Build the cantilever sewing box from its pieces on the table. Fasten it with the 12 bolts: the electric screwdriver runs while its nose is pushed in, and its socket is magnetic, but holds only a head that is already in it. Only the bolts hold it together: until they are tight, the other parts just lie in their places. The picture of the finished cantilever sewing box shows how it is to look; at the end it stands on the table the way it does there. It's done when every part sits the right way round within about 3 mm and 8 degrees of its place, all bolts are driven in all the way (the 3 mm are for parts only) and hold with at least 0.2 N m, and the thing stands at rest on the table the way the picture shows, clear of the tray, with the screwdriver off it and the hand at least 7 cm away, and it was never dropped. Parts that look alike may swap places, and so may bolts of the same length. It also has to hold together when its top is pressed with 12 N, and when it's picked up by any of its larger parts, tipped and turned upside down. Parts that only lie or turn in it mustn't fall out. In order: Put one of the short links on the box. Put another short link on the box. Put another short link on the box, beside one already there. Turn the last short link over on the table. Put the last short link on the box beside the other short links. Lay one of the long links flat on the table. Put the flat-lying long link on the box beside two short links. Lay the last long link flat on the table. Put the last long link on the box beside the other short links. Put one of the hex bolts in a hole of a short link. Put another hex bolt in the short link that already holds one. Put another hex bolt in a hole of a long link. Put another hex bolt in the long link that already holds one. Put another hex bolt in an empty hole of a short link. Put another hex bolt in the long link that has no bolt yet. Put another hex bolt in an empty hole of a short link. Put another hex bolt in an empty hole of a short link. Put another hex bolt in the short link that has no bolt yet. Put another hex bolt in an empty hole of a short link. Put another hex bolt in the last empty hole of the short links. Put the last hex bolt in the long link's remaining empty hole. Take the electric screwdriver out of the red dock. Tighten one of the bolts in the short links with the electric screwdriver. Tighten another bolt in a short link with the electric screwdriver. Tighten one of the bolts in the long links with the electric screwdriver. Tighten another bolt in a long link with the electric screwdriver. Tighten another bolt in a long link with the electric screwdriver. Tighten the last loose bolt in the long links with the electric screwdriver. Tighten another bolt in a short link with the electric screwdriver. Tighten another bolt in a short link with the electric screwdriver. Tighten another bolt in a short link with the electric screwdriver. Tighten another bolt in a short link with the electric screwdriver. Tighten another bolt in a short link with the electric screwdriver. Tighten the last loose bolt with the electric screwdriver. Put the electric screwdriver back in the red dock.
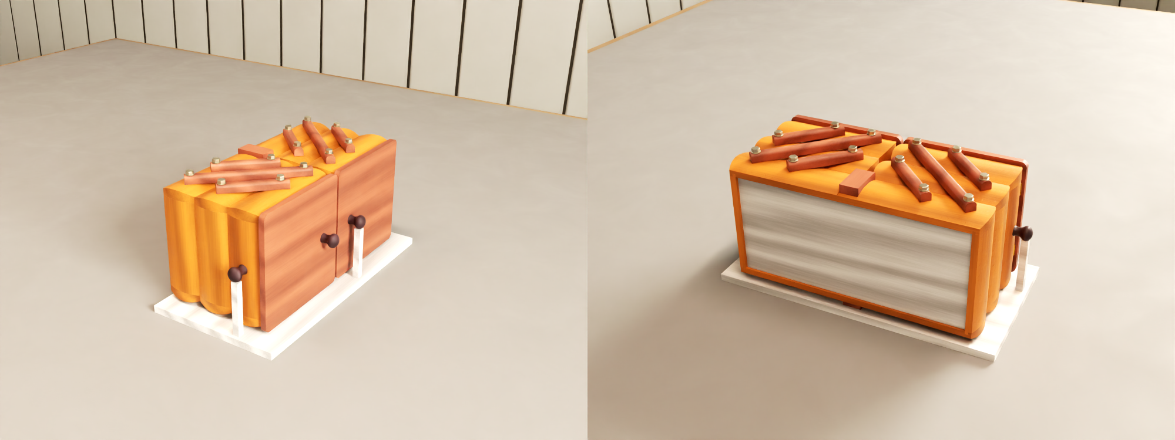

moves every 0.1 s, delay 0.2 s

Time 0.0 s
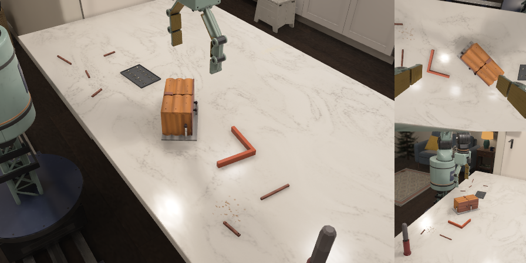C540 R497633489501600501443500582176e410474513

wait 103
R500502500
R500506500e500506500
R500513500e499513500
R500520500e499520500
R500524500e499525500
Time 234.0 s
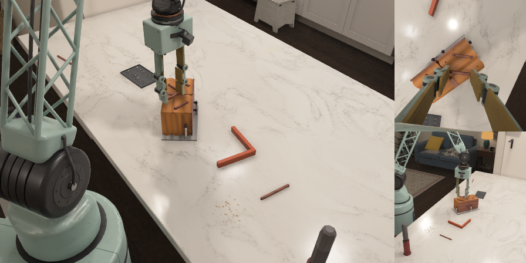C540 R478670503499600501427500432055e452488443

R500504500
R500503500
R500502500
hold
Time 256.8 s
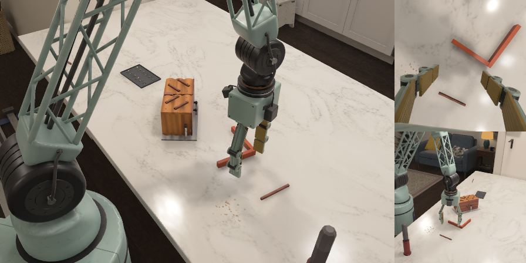C540 R535689446501600500564499577110e496496423

R517505483500508500500
R520505478500510500500
R522505475499512499500
R523505475499512499500
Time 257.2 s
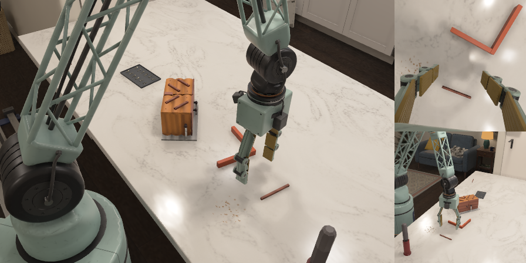C540 R542691439500600501572499569110e502498419

R522505478499511499500
R520505480499509499500
R515504484499507499500
R511503488499505499500
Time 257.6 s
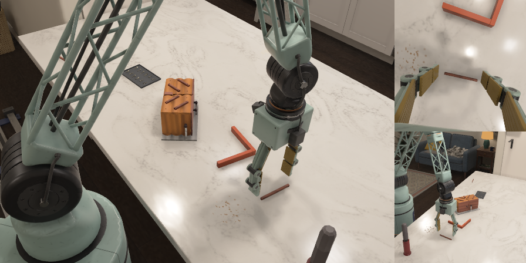C540 R551693430501600501582499557110e507500414

R507502493499503499500
R503501496499502499500
R501500499
hold
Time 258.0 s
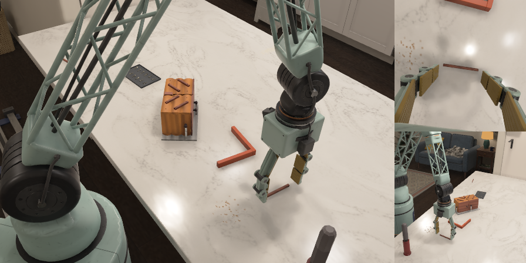C540 R555694426501600501586499551110e511502410

R500500500
hold
hold
hold
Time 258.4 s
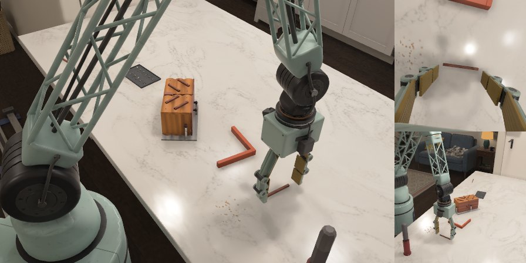C540 R555694426501600500586499551111e511502411

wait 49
R500501500
R500503500
R500506501
R499508501
R499509500
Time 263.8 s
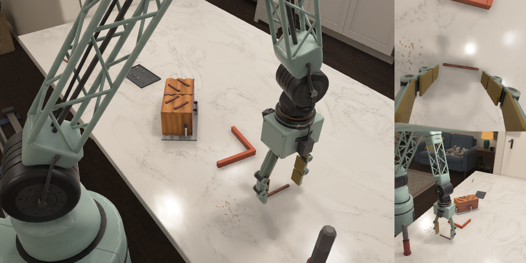C540 R555695426501600500586499551110e512502411

R500508500
R500506500
R500505500
R500503500
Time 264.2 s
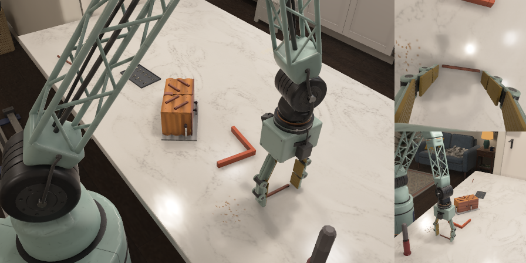C540 R555698426501600500586499551111e514504412

hold
R500500500
R501500500500501500485
hold
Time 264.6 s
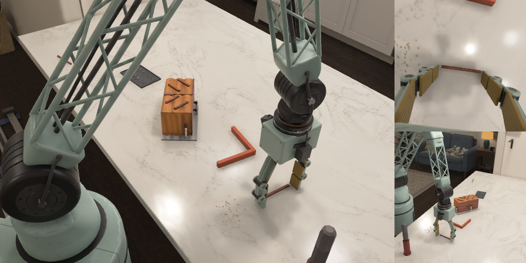C540 R555699426501600500586499551110e516505412

R500500500
hold
hold
hold
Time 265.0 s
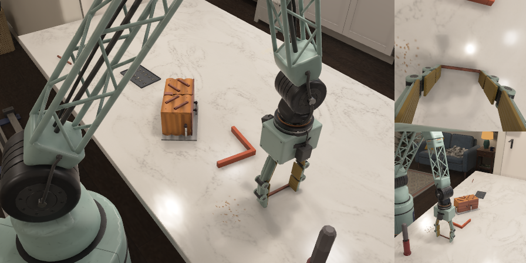C540 R555700426501600500586499551098e516505412

R500500500500500500495
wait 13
R500499500
R500498500499500500500
R499496501497501499500
R499496501495502499500
R499496502492504498500
R500498502490505498500
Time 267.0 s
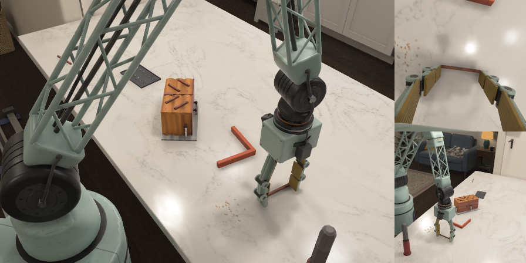C540 R555698426502600498587499550098e514504414

R500498502489505497500
R500499501488506496500
R499499502486507495500
R499500503483508495500
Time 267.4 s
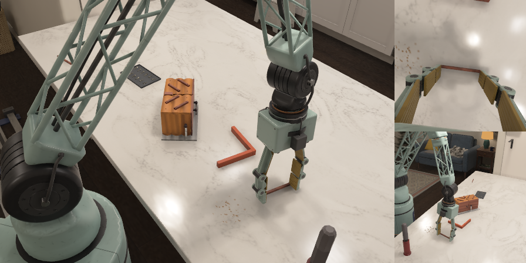C540 R554697427504599485590503543098e512505423

R499500504481509495500
R499500504480510494500
R499499504480510494500
R499499503480510494500
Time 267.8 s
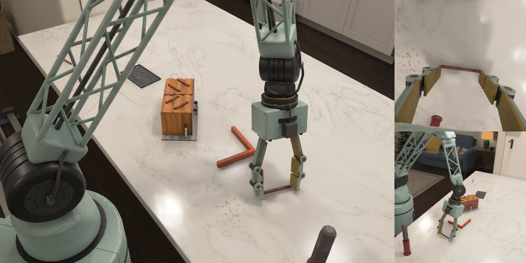C540 R554697428507594466595505532098e511509434

R498500503479510495500
R498500503480510495500
R498501503481509495500
R498502503483508495500
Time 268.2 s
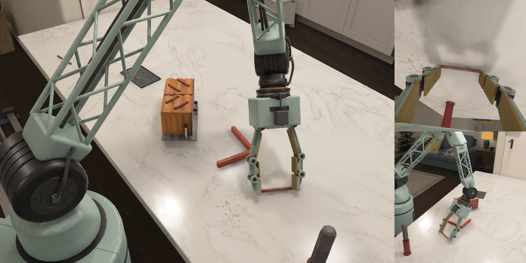C540 R553697430506578438599503514098e515524456

R498504503487506497500
R498504501491503498500
R499504499496501499500
R499504500
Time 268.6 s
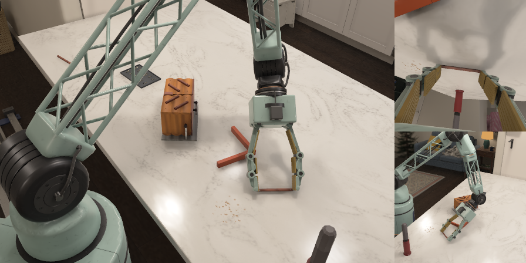C540 R553698431503563423600499503098e519536467

R500503500
hold
hold
R499501500500500500514
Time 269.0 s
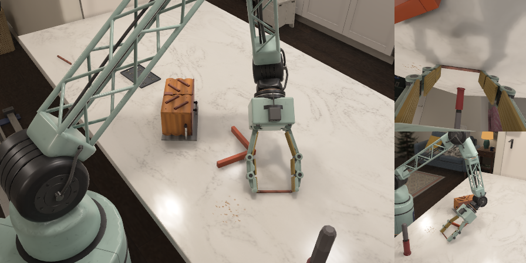C540 R552699431503561421600498502098e520537468

R499501500500500500512
hold
hold
hold
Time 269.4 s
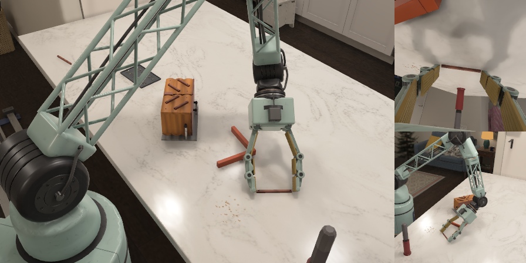C540 R552699431503561421600499502113e520538469

hold
hold
R500499500
R500496501
R500494502
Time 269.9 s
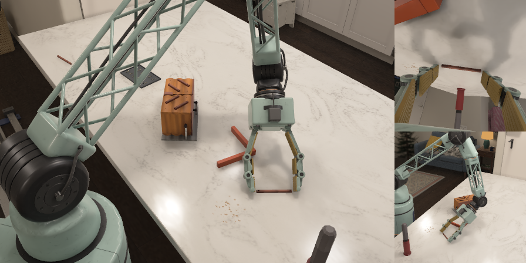C540 R552699431503561421600499502111e519537468

R500493502
R500493502
R500494502
R500496501
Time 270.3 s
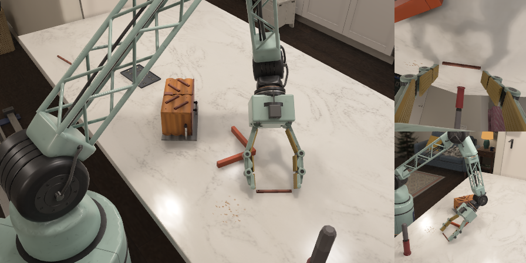C540 R552696432503562421600499502111e518535468

R500498500
hold
hold
hold
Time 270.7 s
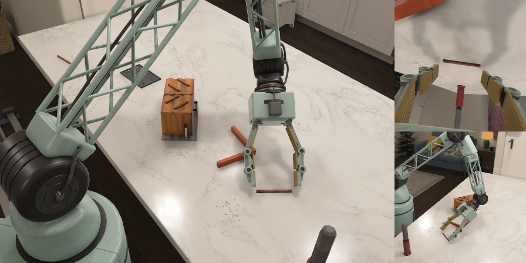C540 R552695432503561421600499502111e517534467

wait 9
R500499500501500500500
R500498500502500500500
R500496499504500500500
R500494499507500500500
R500492499511501500500
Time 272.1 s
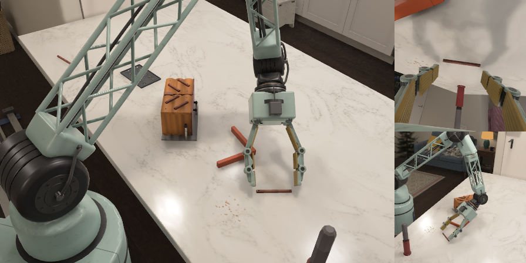C540 R552695432503562422600499502111e517533466

R500492499516501501500
R500491498520500501500
R500492497523500501500
R500495497525500501500
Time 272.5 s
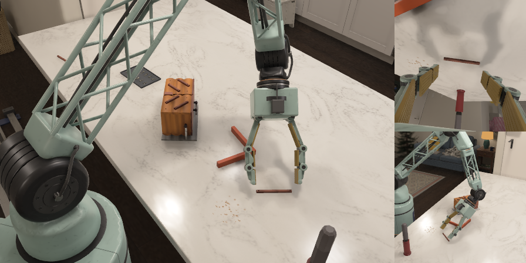C540 R552691432502575434600499502111e512519452

R500499497527501501500
R500502498527501501500
R501505498525501501500
R501508498523500501500
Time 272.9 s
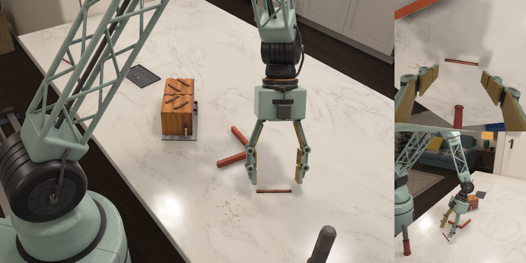C540 R552690430502593464600499502111e507505430

R500509498519500501500
R501508498515501500500
R501506499510501500500
R500504499507500500500
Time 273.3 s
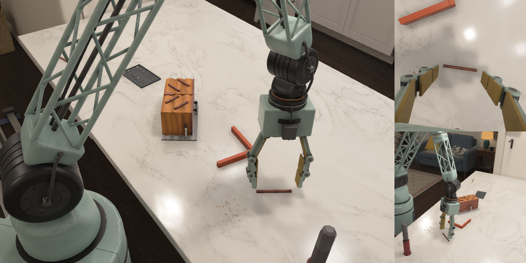C540 R553692429501599489600499502111e508502419

R500503500
hold
hold
hold
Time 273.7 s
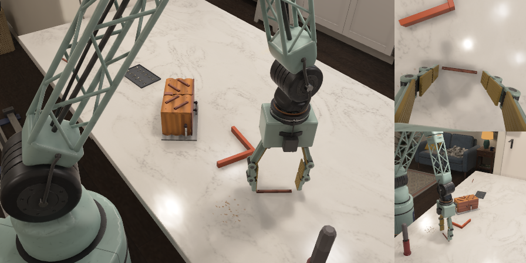C540 R553694429501600499600499501111e510502413

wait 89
R500501500500500500503
R499502500
R499504501500500500496
R499507501
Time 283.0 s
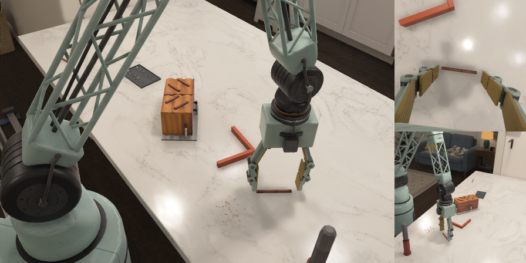C540 R553695429501600500600499501111e511502413

R499509501500500500491
R498509500
R498507500
R499506500
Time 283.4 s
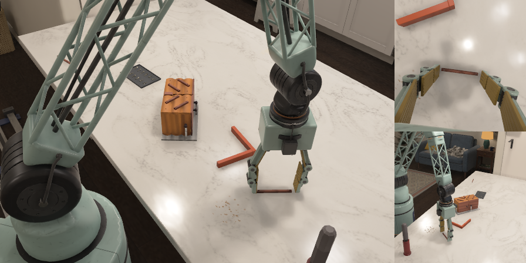C540 R553698429501600500600499501105e513504415

R500504500
hold
R500501500
hold
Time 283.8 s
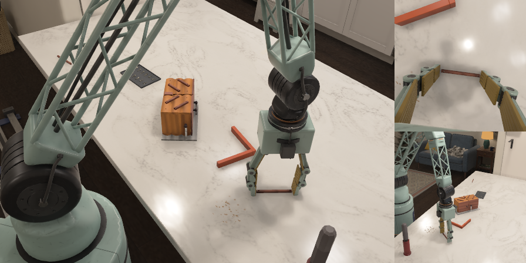C540 R552700429501600500600499501105e515505415

R500500500500500500490
hold
hold
hold
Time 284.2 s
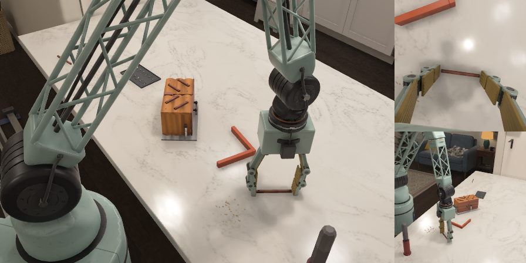C540 R552700429501600499600499501104e515505415

hold
hold
R500501500500500500495
hold
hold
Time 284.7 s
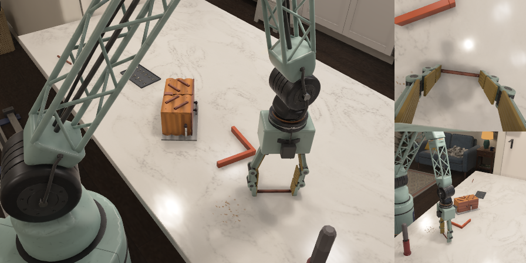C540 R552700429501600499600499501098e515505415

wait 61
R500500500
R501498500
R500495501500499499500
R497490504500497500500
R493484508500494500500
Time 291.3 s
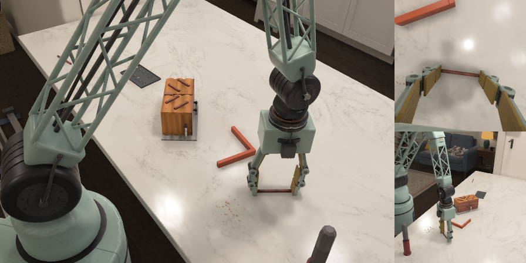C540 R552699429501600500600499502098e514505415

R490479513500491500500
R485475519500487500500
R481473525500483501500
R478473530500479502500
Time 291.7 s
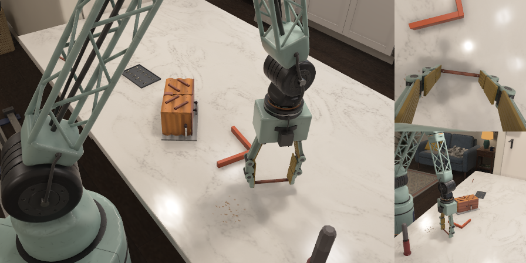C540 R548690435502600499599498515098e504499416

R475474534501476502500
R473476536501474502500
R472477537501473502500
R472480538501473502500
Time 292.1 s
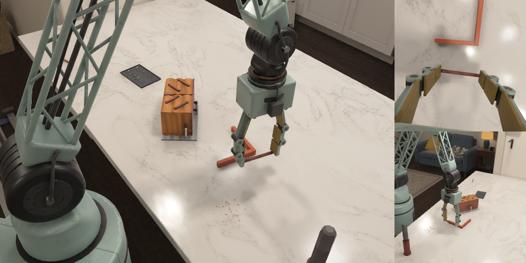C540 R538679448503600499588498547098e488492420

R472482539502473502500
R471483540502473502500
R470484540502472502500
R469486540501471502500
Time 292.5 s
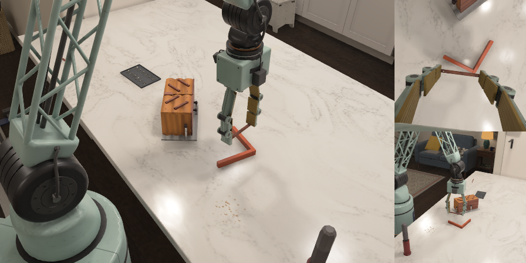C540 R526671465503600499562499578098e475488424

R469488541501471503500
R469490542501471503500
R470492543502471503500
R470494542502471502500
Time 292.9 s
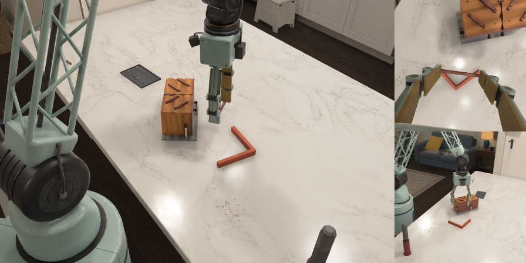C540 R513665482503600499524500597098e466487430

R470496542502470502500
R469500542502470502500
R469503543502470503500
R470506541501472503500
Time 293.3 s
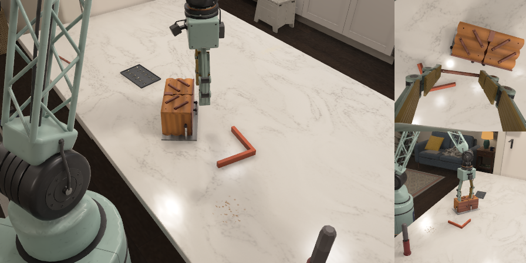C540 R501663498503600500486501599098e461487435

R472509539501474502500
R476511534502476502500
R481511528502481502500
R486511520502486502500
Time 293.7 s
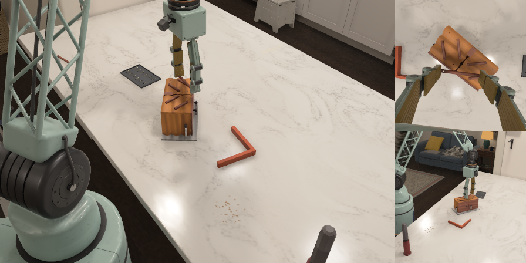C540 R488666516502600499444501583098e455492449

R490510514502491501500
R495509508502495501500
R498505503
R500502501
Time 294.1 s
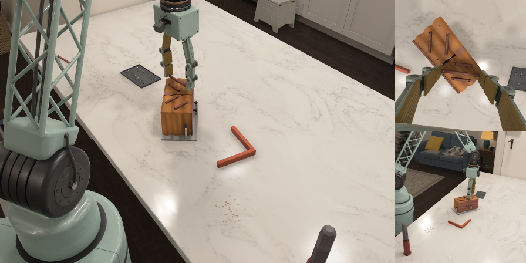C540 R483670523501600501432500573098e455494455

hold
hold
hold
hold
hold
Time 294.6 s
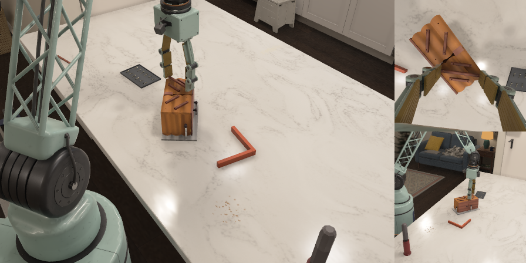C540 R483671523500600502432499573098e455494455

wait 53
R500501500
hold
R500502500500499500500
R500503500
R500504501
R500503501
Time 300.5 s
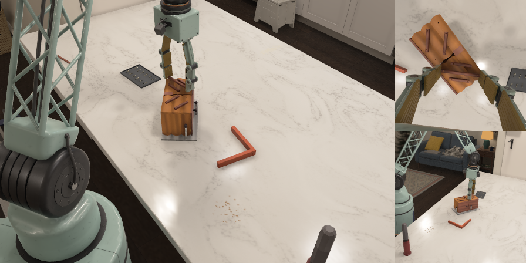C540 R483672523500600502431499573098e455495456

R500503500
hold
R500502500
R500502500
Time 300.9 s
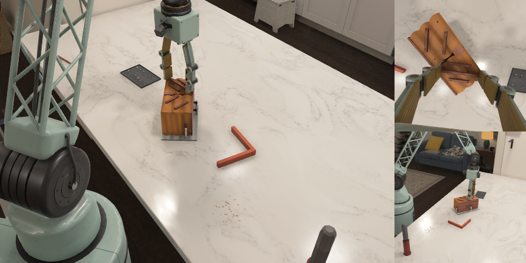C540 R483673523500600501431499573098e456495456

hold
hold
hold
hold
hold
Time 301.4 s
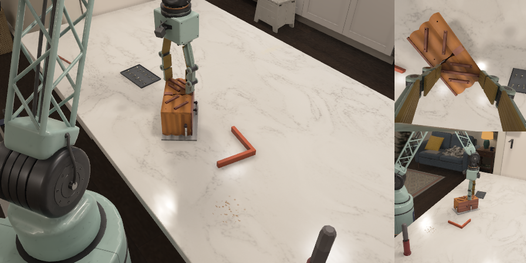C540 R483673523500600501431499573098e456496457

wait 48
R500500500500500500514
R500500500500500500504
hold
hold
R500499500
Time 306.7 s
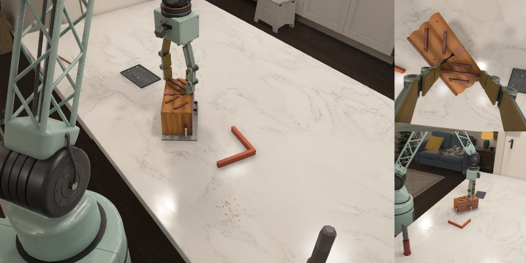C540 R483673523500600501431499573105e456496457

R500497500
R500495500500500500503
R500494500
R500492500500500500507
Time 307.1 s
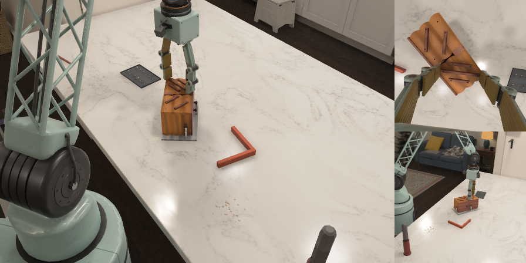C540 R483672523500600502431499573103e456495456

R500491500
R500491500
R500493500
R500495500
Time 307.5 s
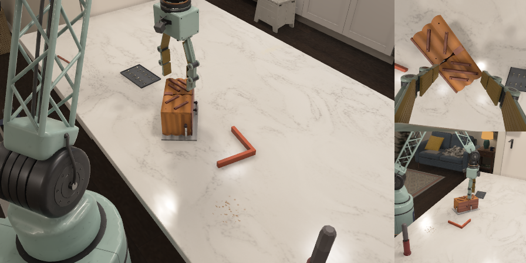C540 R483669523500600502431499573110e455494454

hold
R500500500500500500504
hold
hold
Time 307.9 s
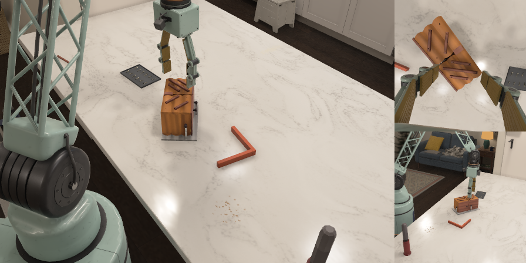C540 R483667523500600502431499573110e454493453

R500500500500500500496
hold
hold
hold
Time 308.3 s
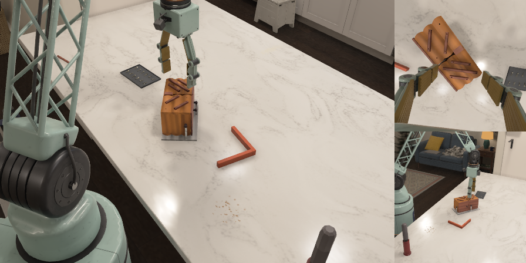C540 R483667523500600502431499573110e454493453

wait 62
R498499503500498500500
R494497506500495500500
R488495511499491500500
R483493517500486500500
R478492523500481500500
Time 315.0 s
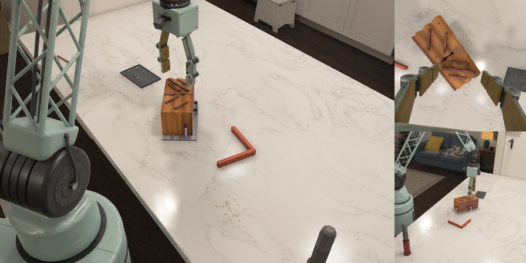C540 R481667525500600502428499569111e453493453

R473492527500477501500
R468493533500473501500
R465494535500471501500
R463495536501471501500
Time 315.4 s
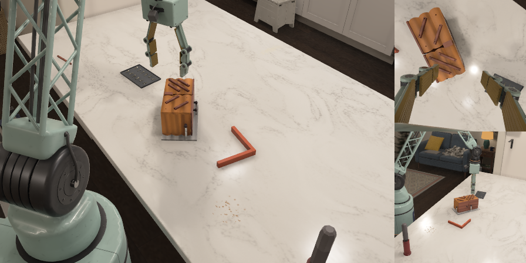C540 R471663535500600501410500544111e446495458

R463498536501471501500
R463499536501470501500
R463501537501470501500
R464503536501470502500
